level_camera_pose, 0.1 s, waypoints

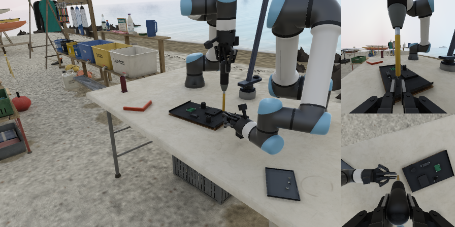R 215 271 1053, 0 100 0, -39 0 92, 36. L 228 494 1022, -39 1 92, 92 1 39, 11. Camera 590, -2 41 91, 100 6 0
R554568513500600500461500592036 L557624506461501592592501539011

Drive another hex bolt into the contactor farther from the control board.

R554567514500600500461500592021 L559624502461501592592499539014
